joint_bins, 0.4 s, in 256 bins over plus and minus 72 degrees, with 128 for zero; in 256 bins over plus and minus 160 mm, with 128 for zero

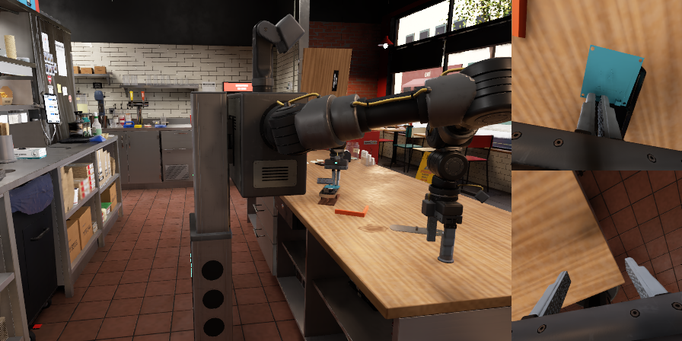R joints 108 42 -121 121 -67 2 0, 450 -298 911, 0 0 -100, -26 -96 0, 82. L joints 93 49 -118 48 -72 21 147, 560 587 862, -1 -4 -100, -82 57 -2, 7. Torso joints 722. Base. Camera -178 -1043 1272, 19 96 -19, 98 -19 0

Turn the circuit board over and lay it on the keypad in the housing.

128 128 128 128 128 128 128 189 123 126 127 119 132 129 127 0 128 128 128 128
